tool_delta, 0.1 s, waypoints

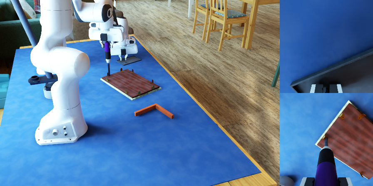R -196 552 1553, -1 100 1, 96 1 -26, 32. L -128 740 1817, 0 100 0, 99 0 16, 8. Camera 758, -1 49 87, 100 2 0

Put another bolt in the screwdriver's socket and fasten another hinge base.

R498501505500501500469 L500500502500500498501
